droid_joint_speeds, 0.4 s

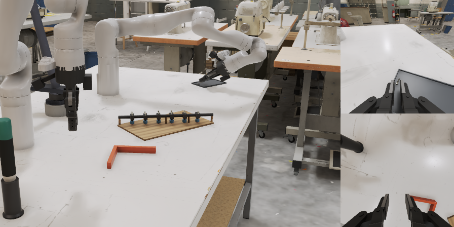R joints 3 14 37 121 -12 48 68, 349 -481 931, 0 -1 -100, -45 89 -1, 34. L joints -3 82 49 52 -10 100 -129, 430 613 798, -82 19 -54, 23 97 0, 11. Camera 946 -1486 1326, -30 90 -31, 95 32 1

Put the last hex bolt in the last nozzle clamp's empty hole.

[0.00, 0.00, 0.00, 0.00, 0.00, 0.00, 0.00, 0.60, 0.15, -0.07, 0.00, 0.36, 0.08, -0.35, 0.12, 0.87]
